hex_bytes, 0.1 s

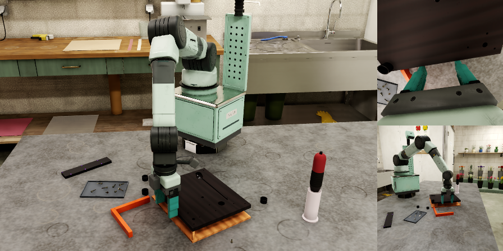R -67 660 900, 0 100 1, 52 1 -85, 70. Camera 712, 0 40 92, 100 0 0

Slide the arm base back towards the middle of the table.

846807800800800800410
